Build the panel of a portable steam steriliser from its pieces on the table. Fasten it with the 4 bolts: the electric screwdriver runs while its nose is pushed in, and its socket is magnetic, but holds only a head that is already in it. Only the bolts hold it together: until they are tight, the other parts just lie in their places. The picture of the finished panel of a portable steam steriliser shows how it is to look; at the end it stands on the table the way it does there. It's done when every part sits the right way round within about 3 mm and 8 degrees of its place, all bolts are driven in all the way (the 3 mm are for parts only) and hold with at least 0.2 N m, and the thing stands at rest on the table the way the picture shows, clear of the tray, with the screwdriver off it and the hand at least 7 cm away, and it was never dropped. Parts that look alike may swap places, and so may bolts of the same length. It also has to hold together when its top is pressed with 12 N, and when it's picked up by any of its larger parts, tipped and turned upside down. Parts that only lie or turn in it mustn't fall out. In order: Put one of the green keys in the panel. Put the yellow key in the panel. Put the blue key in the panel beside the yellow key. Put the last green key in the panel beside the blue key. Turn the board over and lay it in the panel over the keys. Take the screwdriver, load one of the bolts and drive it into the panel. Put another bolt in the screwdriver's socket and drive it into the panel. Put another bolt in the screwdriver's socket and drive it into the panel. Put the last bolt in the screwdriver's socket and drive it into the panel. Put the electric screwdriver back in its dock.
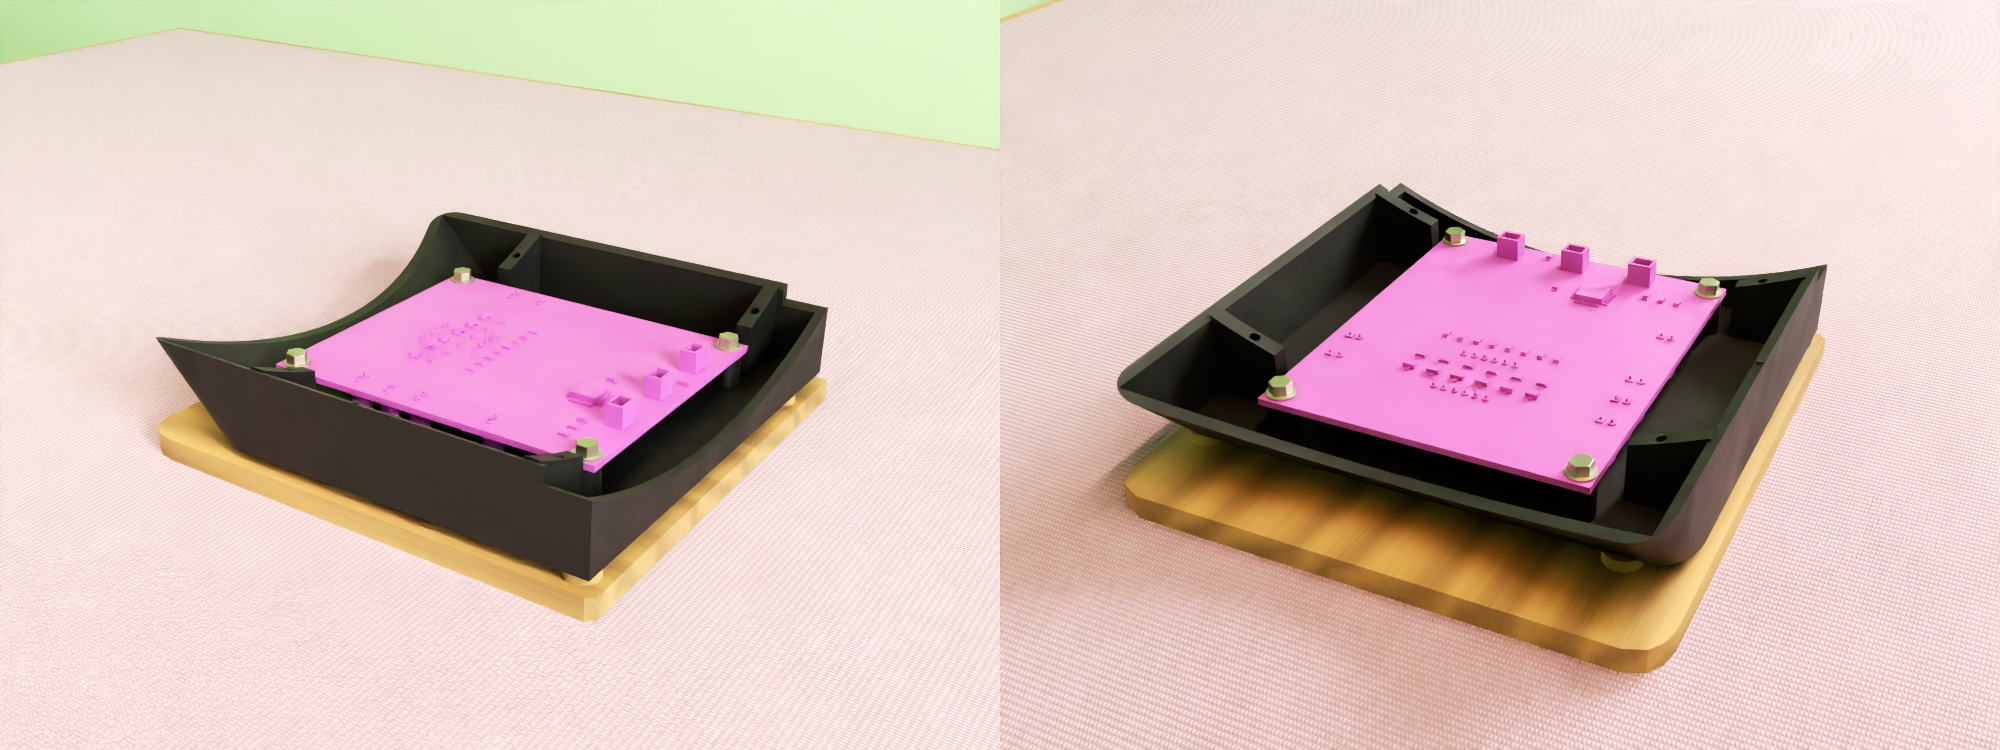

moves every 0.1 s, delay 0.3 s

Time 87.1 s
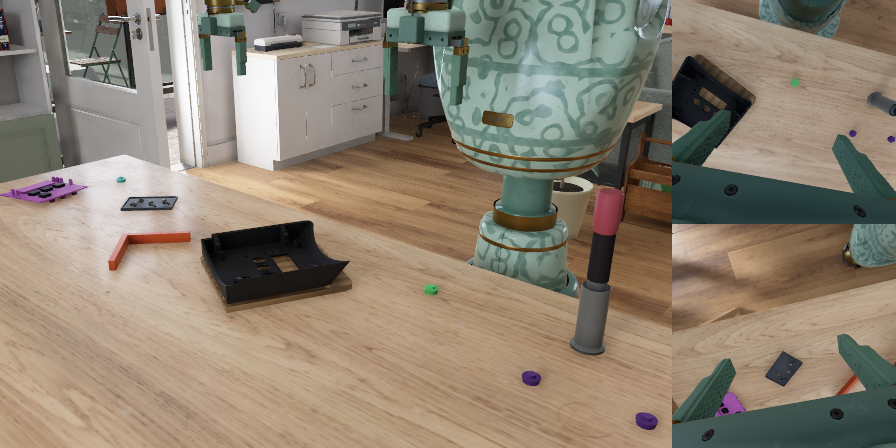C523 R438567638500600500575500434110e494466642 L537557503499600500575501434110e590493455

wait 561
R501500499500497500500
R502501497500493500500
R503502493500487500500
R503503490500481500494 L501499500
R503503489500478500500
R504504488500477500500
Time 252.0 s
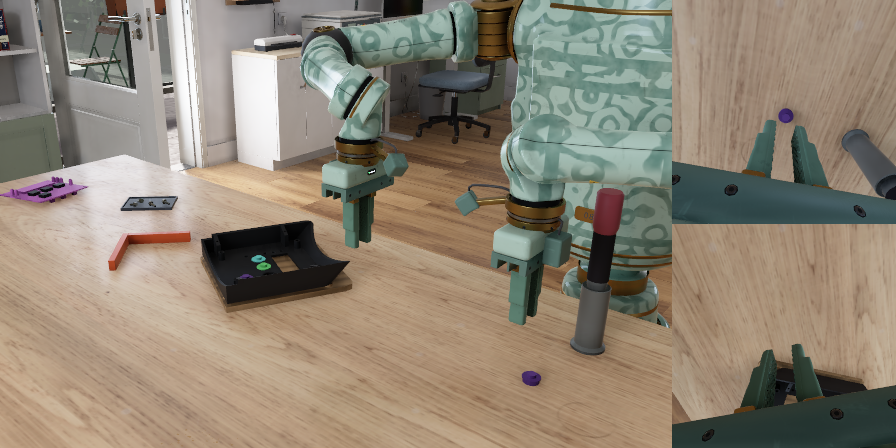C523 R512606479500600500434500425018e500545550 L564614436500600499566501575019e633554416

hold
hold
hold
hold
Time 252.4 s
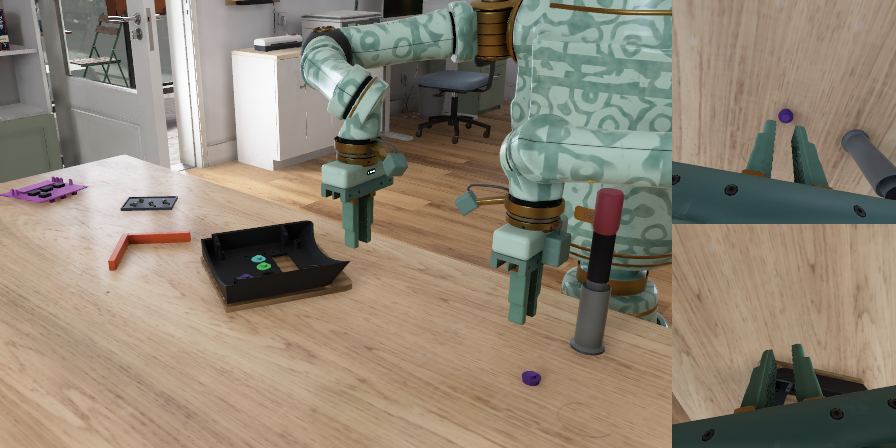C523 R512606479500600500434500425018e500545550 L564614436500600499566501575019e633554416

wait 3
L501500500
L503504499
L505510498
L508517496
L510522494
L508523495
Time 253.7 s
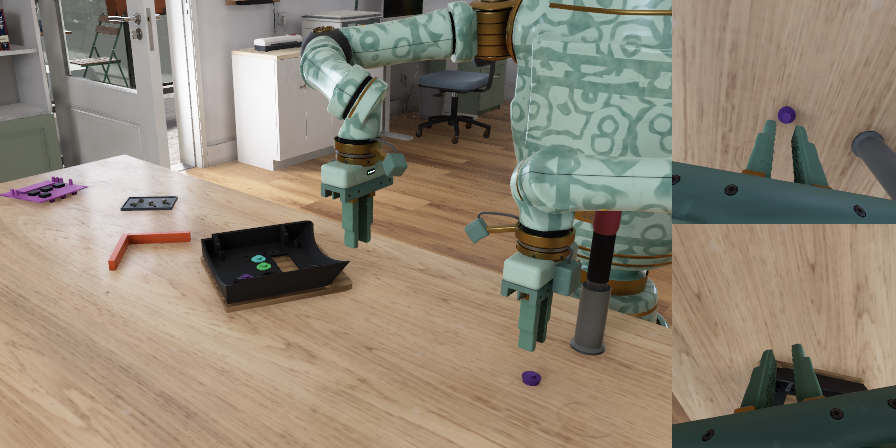C523 R512606479500600500434500425018e500545550 L568624434500600499566501575019e637560415

hold
hold
hold
hold
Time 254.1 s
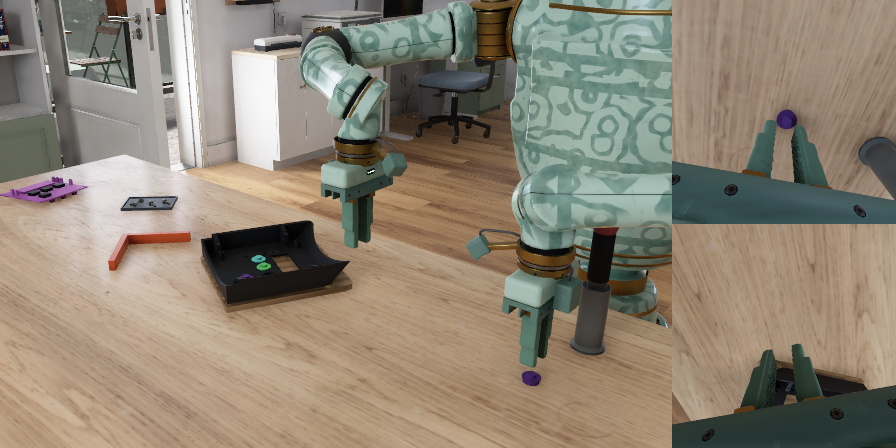C523 R512606479500600500434500425018e500545550 L568628434500600499566501575019e638562416

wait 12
L500500501
L501503501
L502506502
L501509502
L501510502
L501510502
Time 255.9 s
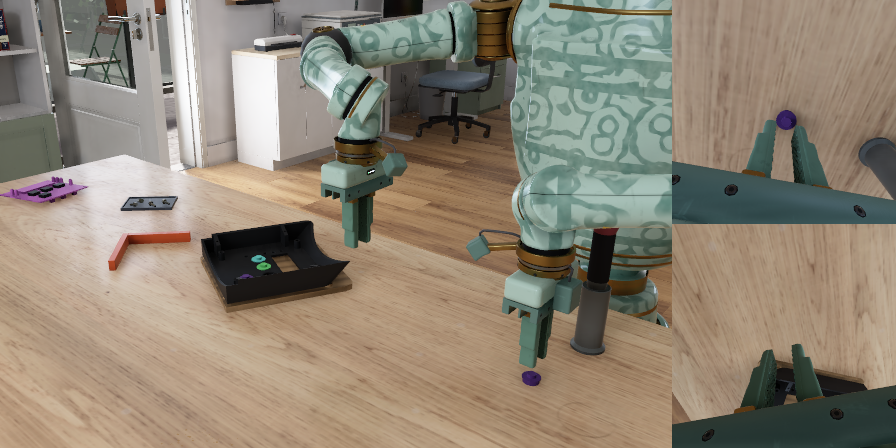C523 R512606479500600500434500425018e500545550 L568629434500600499566501575019e638562416

L500508501
L500505501
L500503500
L500501500
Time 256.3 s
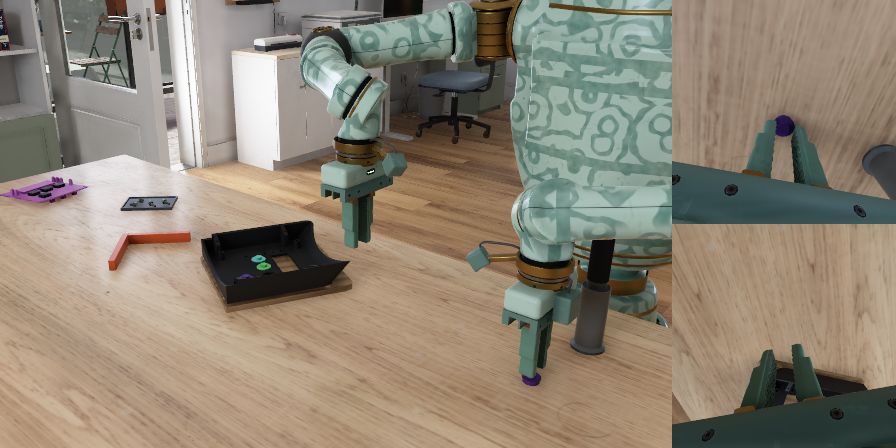C523 R512606479500600500434500425018e500545550 L569633434500600499566501575019e638565417

hold
L500500500500500500481
hold
hold
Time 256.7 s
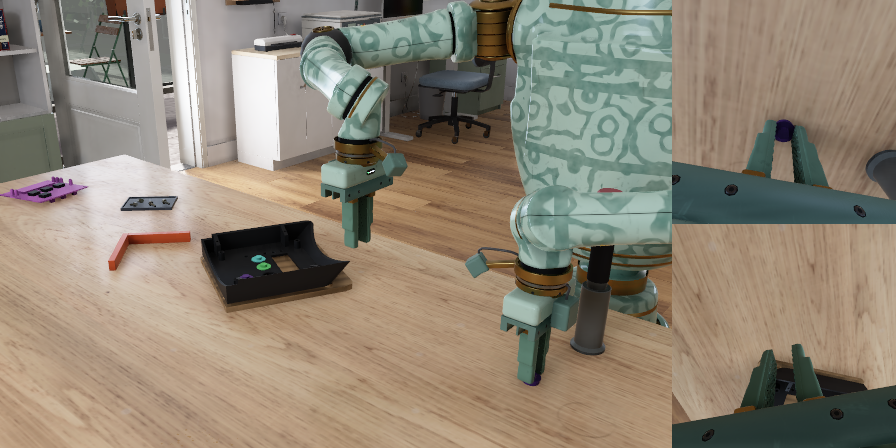C523 R512606479500600500434500425018e500545550 L569635435500600499566501575019e638566418

L501499500
hold
hold
hold
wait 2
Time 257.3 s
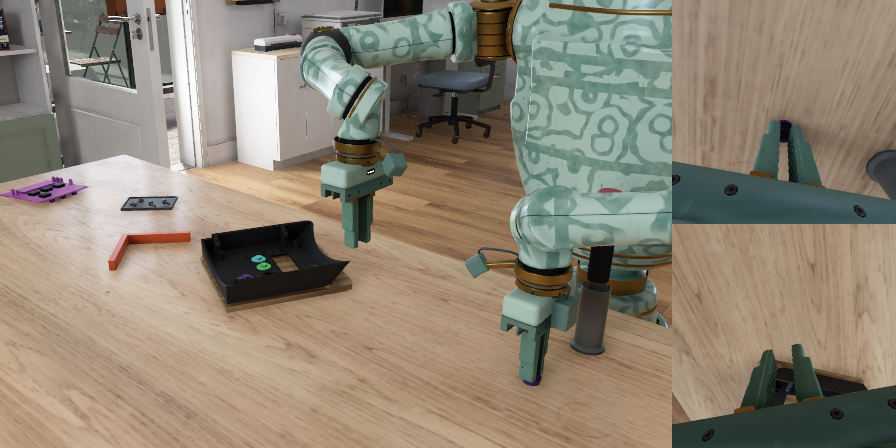C523 R512606479500600500434500425018e500545550 L569635434500600499566501575010e638566418

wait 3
L500496501
L501491501
L502483500
L502474500
L502467500
L501463500e501482493
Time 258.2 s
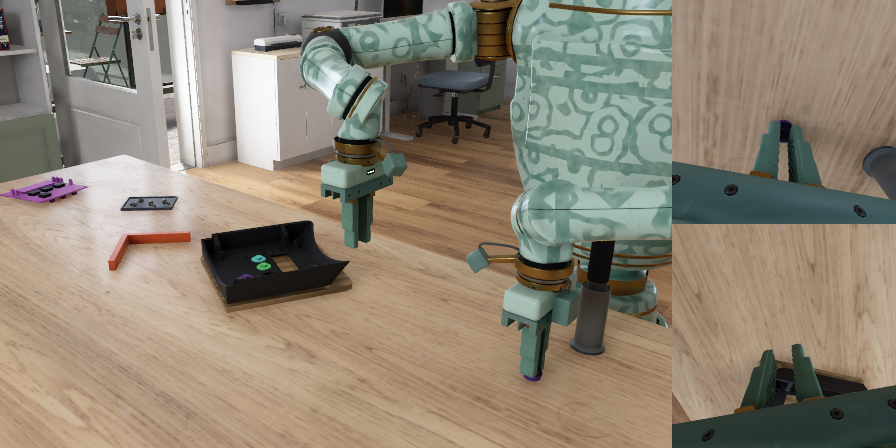C523 R512606479500600500434500425018e500545550 L569632435500600499566501575010e638565417

L501461500
L501463501
L500472501
L500480501
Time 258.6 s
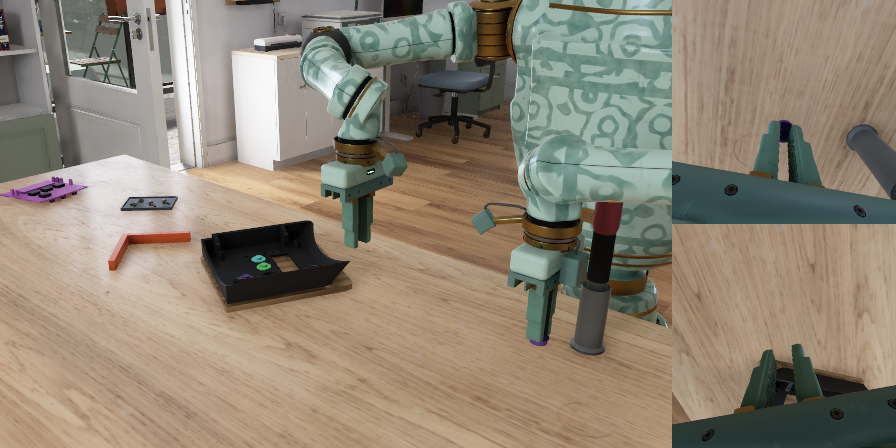C523 R512606479500600500434500425018e500545550 L569617434500600499566501575010e639557414

L500490501
hold
L500499500
hold
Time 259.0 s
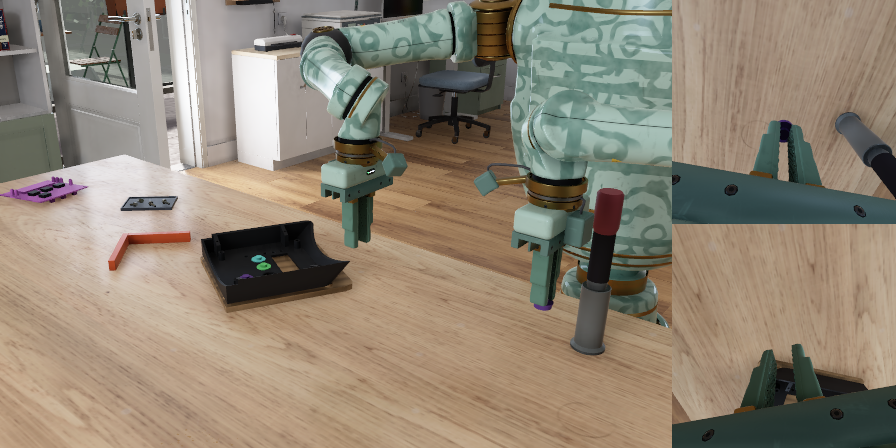C523 R512606479500600500434500425018e500545550 L569606435500600499566501575010e638550412

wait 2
B500497500
B500493500
B500488500
B500482500
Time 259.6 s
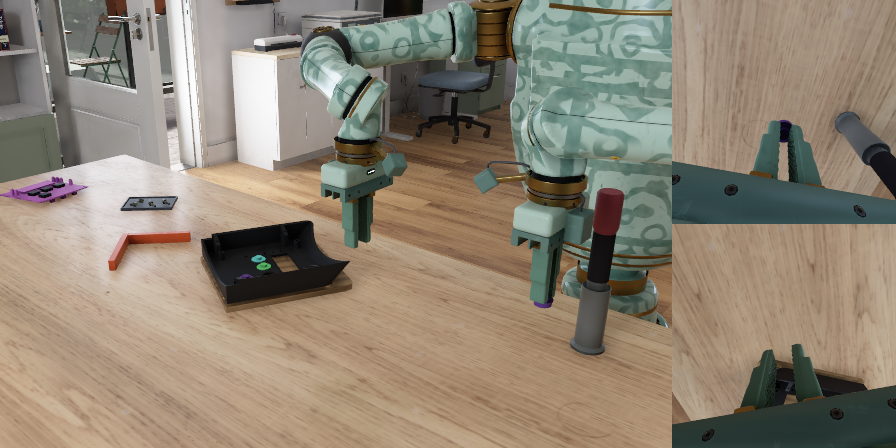C523 R512606479500600500434500425018e500545550 L569606435500600499566501575010e638549412

B500477500
B500472499
B499468499
B499464500
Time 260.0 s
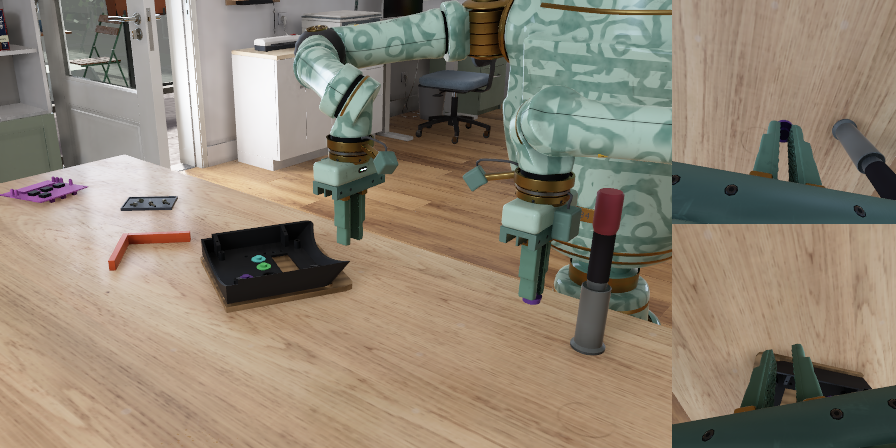C523 R509606482500600500434500425018e496545553 L566606438500600499566501575010e634549415

B500459500
B500455500
B499451499
B499449499
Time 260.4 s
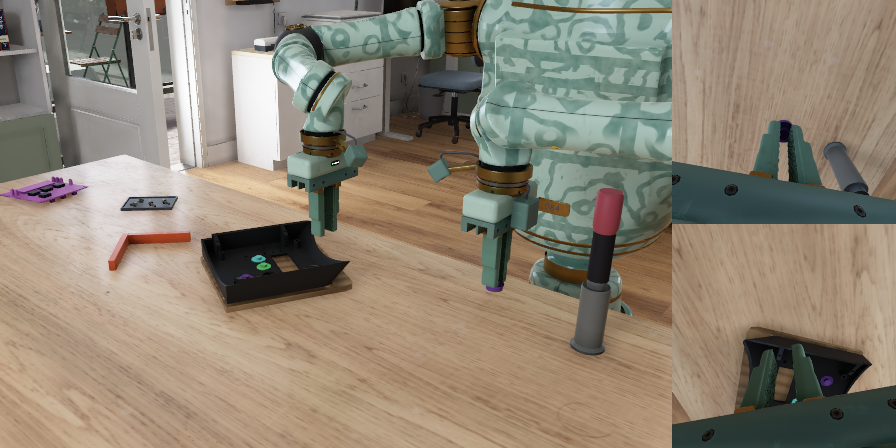C523 R498606492500600500434500425018e485545563 L555606447500600499566501575010e623549425

L501499501 B499446499
B500443500
B500442500
B499440499
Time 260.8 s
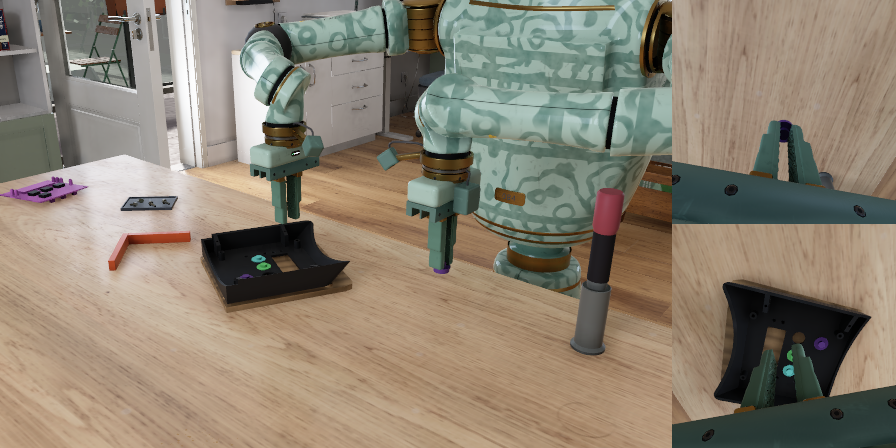C523 R482606506500600500434500425018e469545577 L539606461500600499566501575010e607549439

B499439499
B499438499
B499437499
B500437499
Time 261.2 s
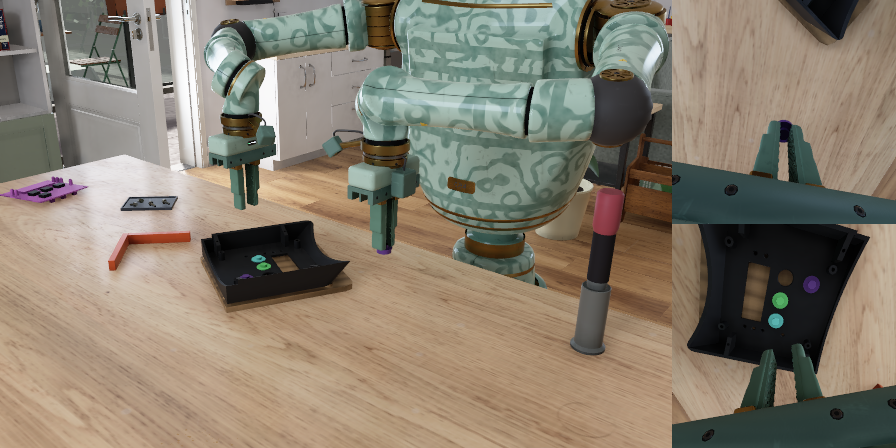C523 R462606523500600500434500425018e450545594 L519606478500600499566501575010e588549456

B500439499
B499440500
B499441500
B499443499
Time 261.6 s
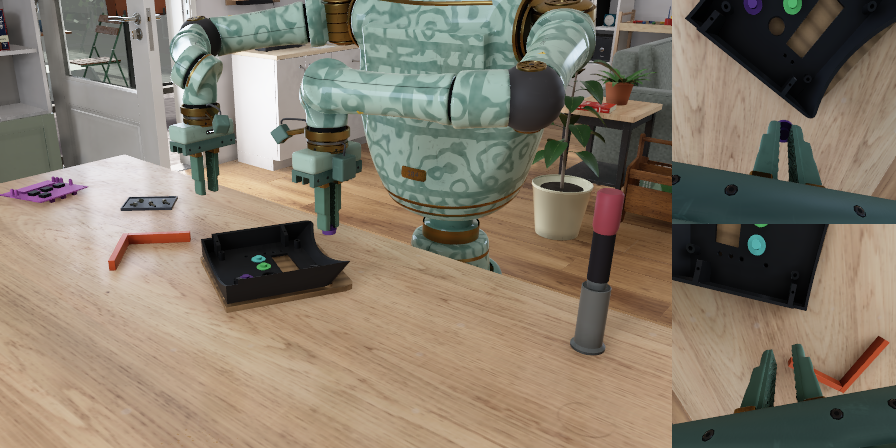C523 R441606542500600500434500425018e429545613 L498606497500600499567501575010e567549474

B499445499
B500448500
B500451500
B499454499
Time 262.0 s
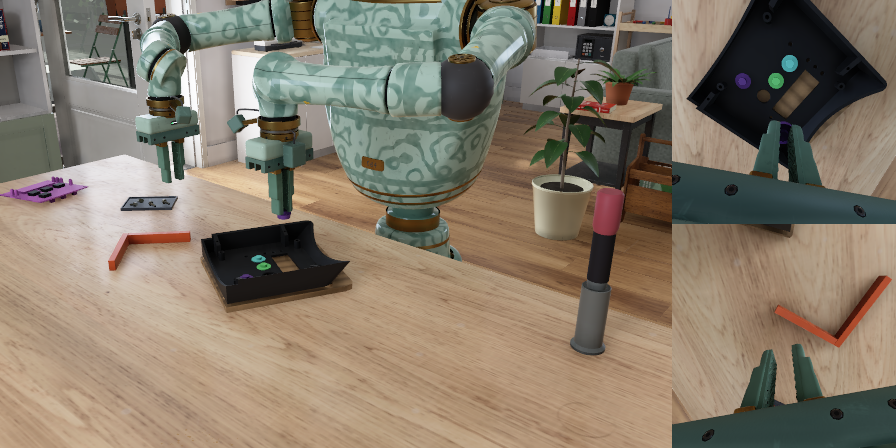C523 R422606560500600500434500425018e410545631 L478606514500600499567501575010e547549491

B499458499
B500463500
B500467500
B500471499
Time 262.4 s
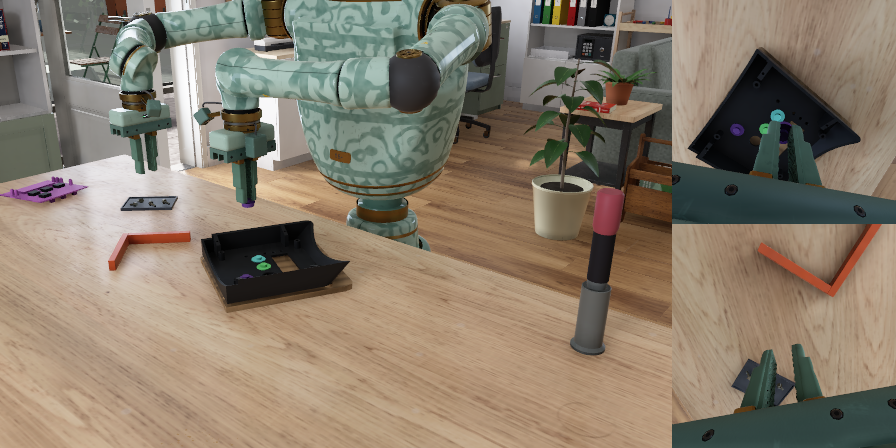C523 R405606574501600500433500425018e393545645 L462606529500600499567501574010e530549506

B500476499
B500481500
B500487500
B500492500
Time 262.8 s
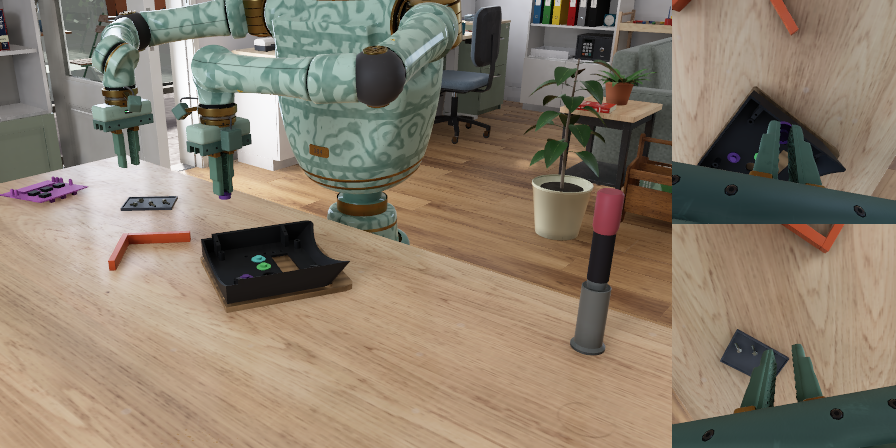C523 R394606584501600500433500426018e382545655 L450606539500600499567501574010e519549516

hold
hold
hold
hold
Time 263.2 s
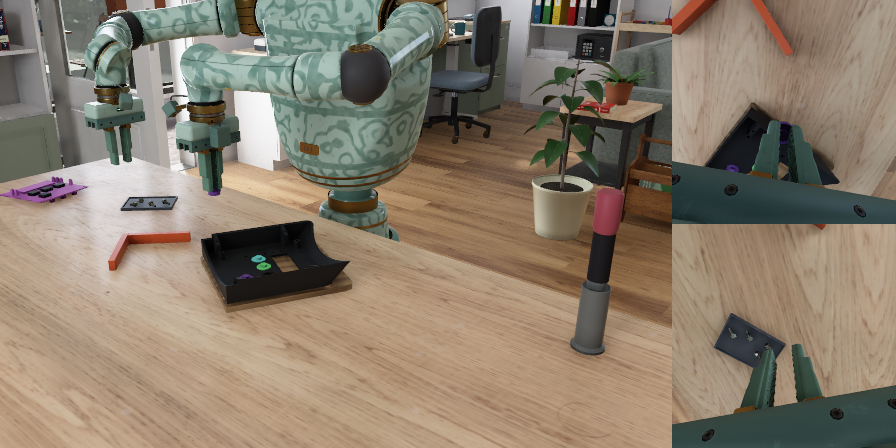C523 R389606589501600500433500426018e377545659 L446606543500600499567501574010e514549520

hold
hold
hold
hold
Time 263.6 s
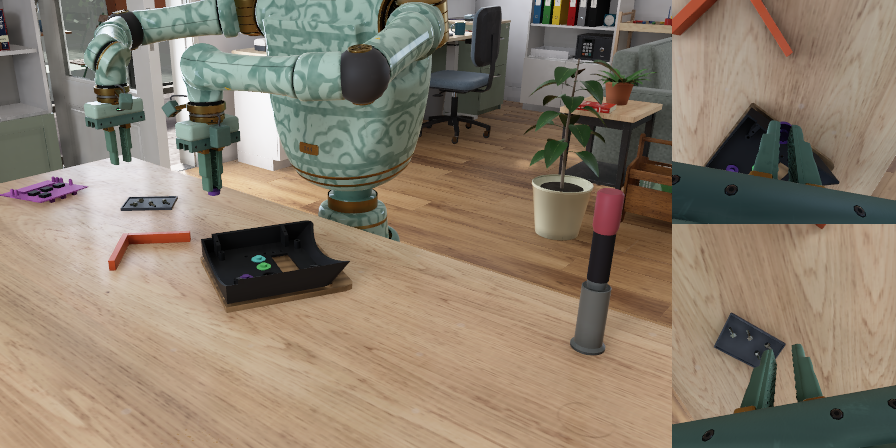C523 R389606589500600500433500426018e377545660 L446606543500600499567501574010e514549520

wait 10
R499500501500501500500 L502500499
R493501505500504500500 L506501494500498500500
R484502510500509500500 L512504486500496500500
R473504517500515499500 L519507475500493500500
R464506523499520499506 L524509466500491500500
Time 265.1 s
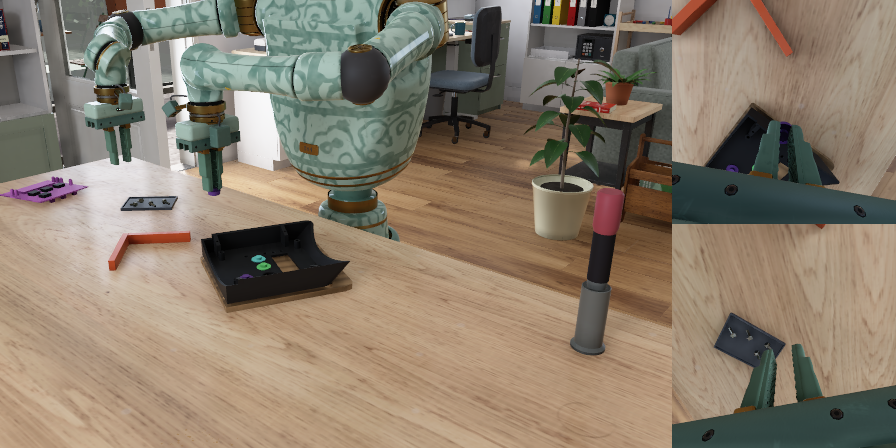C523 R389606589500600500433500426018e377545660 L446606543500600499567501574010e514549520

R460507527499523499500 L528510462500490500500
R461506527500523499500 L529511462500489500500
R459506527500524499500 L529512461500489500500
R458506528499524499505 L529512462500489500500
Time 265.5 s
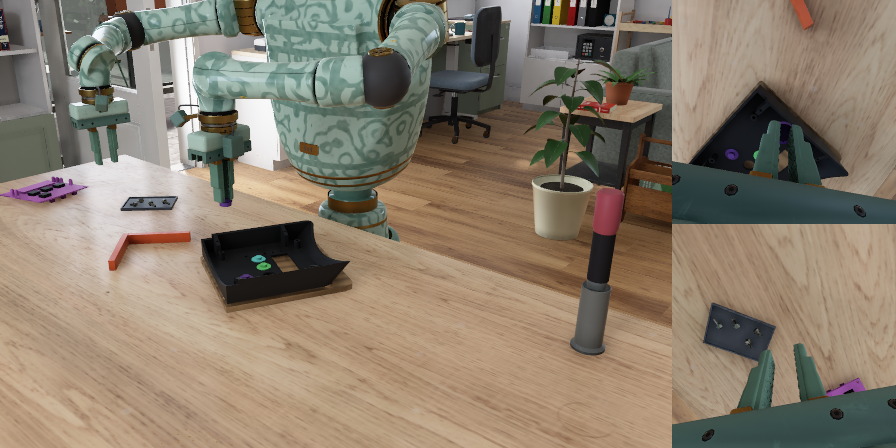C523 R377608595502600499418501442024e377546668 L454609533500600499559501581010e524551516

R458507529499523499500 L528513464499490500500
R457506529500523499500 L525515469499492500500
R458508528501524498500 L518519480500494500500
R458509528501524498509 L509521489
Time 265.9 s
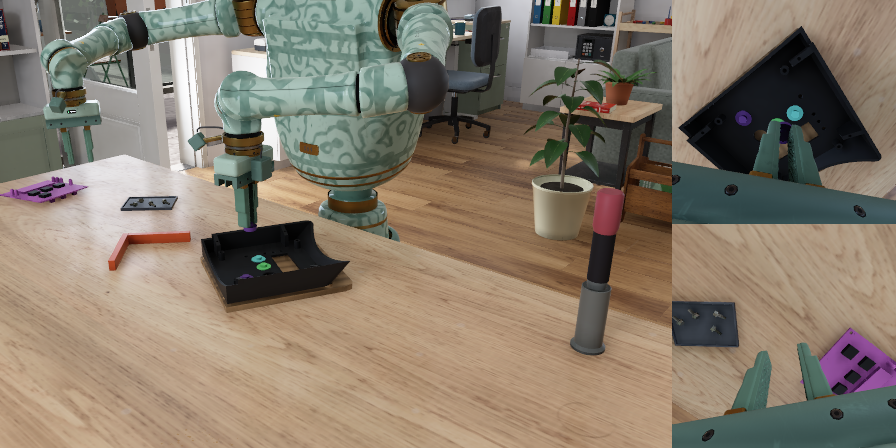C523 R359611607504600498403503475029e377547677 L467615516500600500545500589010e539552514

R459509528500524499500 L503517495
R461509527500523499500 L501511499
R463509524501522499500 L501505500
R467510518501519500500
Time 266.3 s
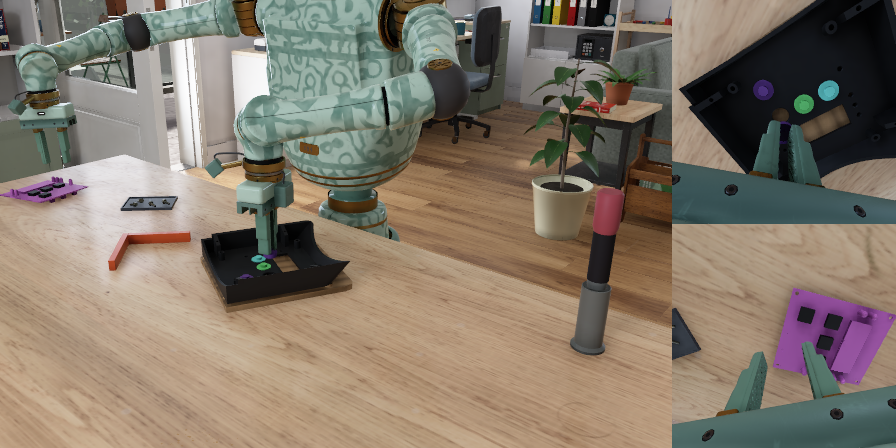C523 R340615618506600497401506511038e378548679 L475623506500600500537500593010e546555514

R478513511500513500500
R488515506500507500500
R495512502501503501500
R499508500
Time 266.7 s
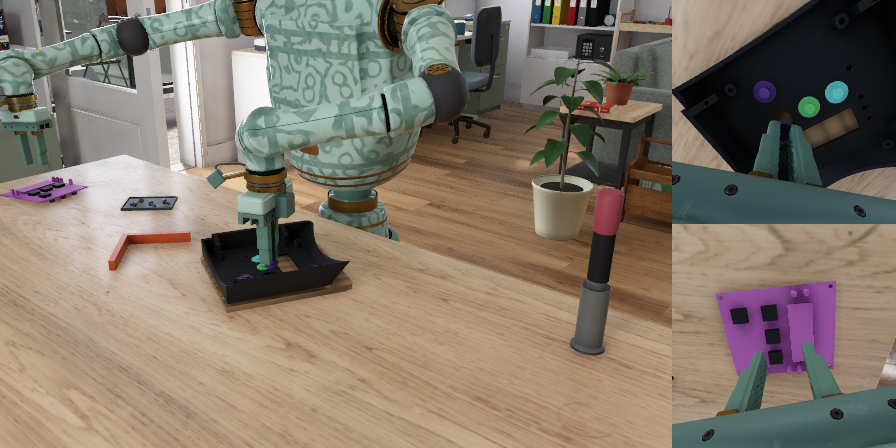C523 R323619628507600495410509544038e377550672 L475626506500600499537501593010e545557515

R501504499
hold
hold
hold
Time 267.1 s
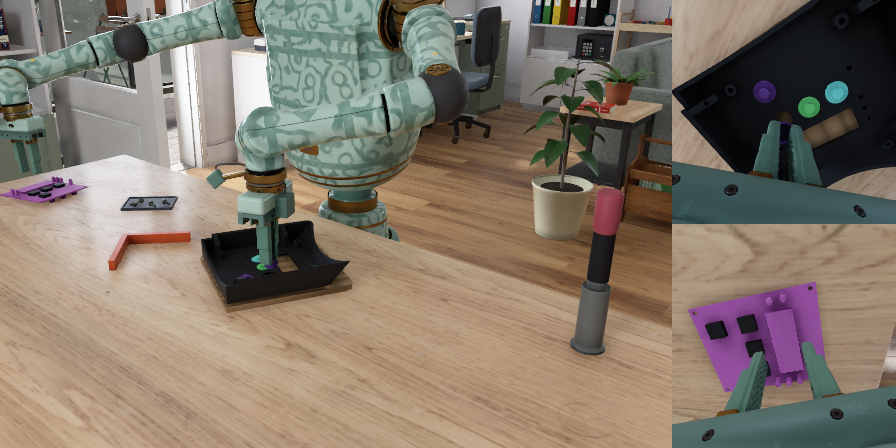C523 R320625630507600495414509550038e378553666 L475626506500600499537501593010e545557515

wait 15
L500500500
L500502500
L499505501
L499507501
L499508500
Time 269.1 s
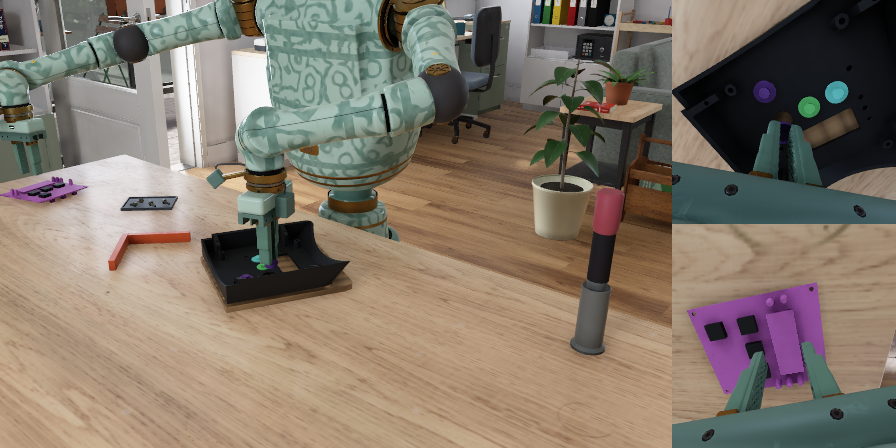C523 R320625630507600495414508550038e378553666 L475626506500600499537501593010e545557515

L499507500
L499506500e498507502
L500505500
L501505500
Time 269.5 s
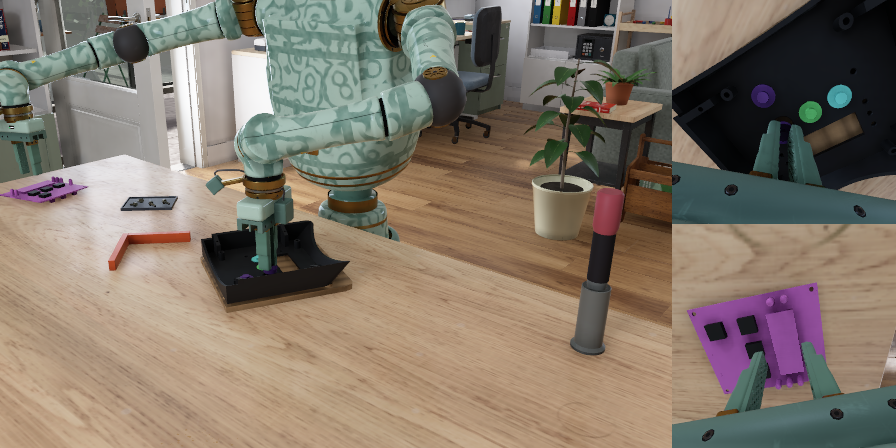C523 R320625630507600495414508550038e378553666 L474629506500600500537500593010e544558515

L500503500
L500502500
hold
R500500500
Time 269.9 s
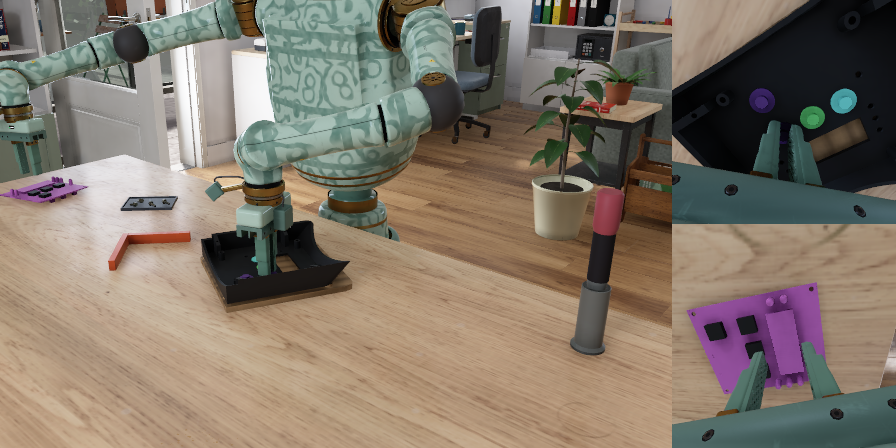C523 R320625630507600495414508550038e378553666 L474632506500600500537500593010e544560516

hold
hold
hold
hold
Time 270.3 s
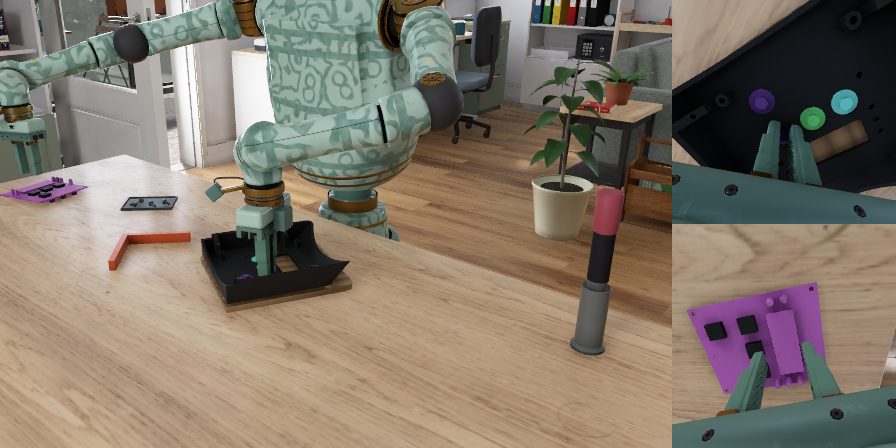C523 R320625630507600495414508550038e378553666 L474632506500600499537501593010e544560516

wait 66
L501499500
L501498500500500500514
L501498499500499500508
hold
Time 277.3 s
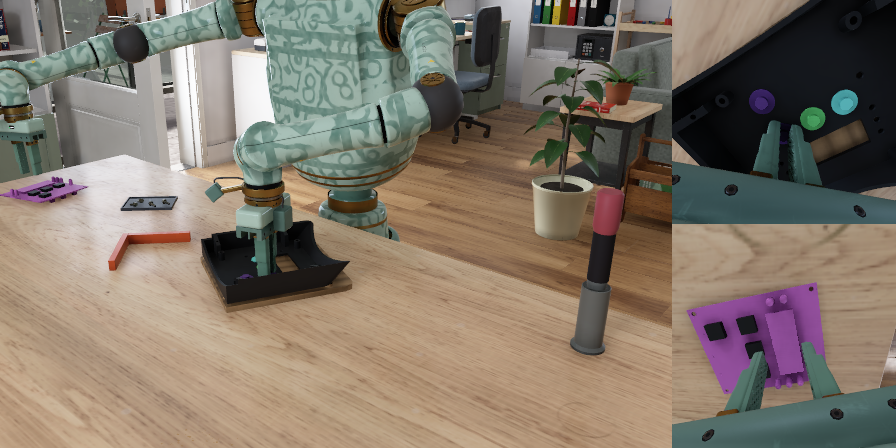C523 R320625630507600495414508550038e378553666 L474632506500600499537501593010e544560516

hold
L500498501
R500503501 L499492501
R501506502500501500500 L499485501
